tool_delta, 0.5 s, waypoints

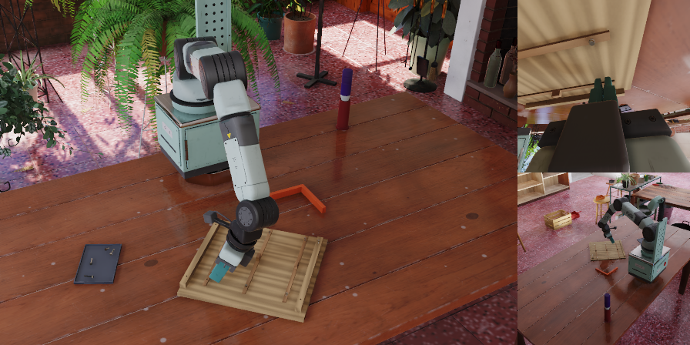R -84 1029 1161, -42 90 11, -27 0 -96, 6. Camera 1068, 1 54 84, 100 -2 0

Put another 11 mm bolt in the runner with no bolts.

R491500511500500500494
